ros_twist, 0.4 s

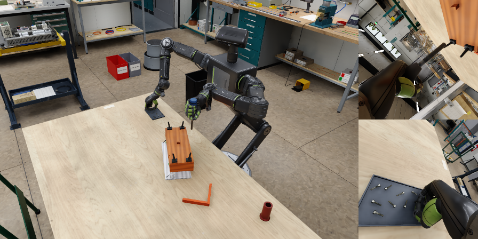R 411 -361 -1, -4 2 -100, 91 -41 -5, 0, tips 18 39 106, 19 52 107, 6 44 68, -10 40 60, -21 39 54. L 500 284 333, 49 87 -9, -85 49 17, 0, tips 16 -45 123, 16 -55 123, 6 -42 80, -10 -38 77, -22 -37 75. Base. Camera 1193 1204 1103, -45 -69 -56, -84 54 2

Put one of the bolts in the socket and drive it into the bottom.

right_twist: {linear: {x: 0.000, y: 0.000, z: 0.000}, angular: {x: 0.00, y: 0.00, z: 0.00}}
right_gripper: {position: 0.000}
right_thumb: {thumb_x: 0.000, thumb_y: 0.000, thumb_z: 0.000}
right_index: {index_x: 0.000, index_y: 0.000, index_z: 0.000}
right_middle: {middle_x: 0.000, middle_y: 0.003, middle_z: -0.004}
right_ring: {ring_x: 0.001, ring_y: 0.004, ring_z: -0.001}
right_little: {little_x: 0.000, little_y: 0.002, little_z: -0.001}
left_twist: {linear: {x: 0.000, y: 0.001, z: 0.000}, angular: {x: 0.00, y: 0.00, z: 0.00}}
left_gripper: {position: 0.000}
left_thumb: {thumb_x: 0.000, thumb_y: 0.000, thumb_z: 0.000}
left_index: {index_x: 0.000, index_y: 0.000, index_z: 0.000}
left_middle: {middle_x: 0.000, middle_y: 0.000, middle_z: 0.000}
left_ring: {ring_x: 0.000, ring_y: 0.000, ring_z: 0.000}
left_little: {little_x: 0.000, little_y: 0.000, little_z: 0.000}
cmd_vel: {linear: {x: 0.000, y: 0.000}, angular: {z: 0.000}}
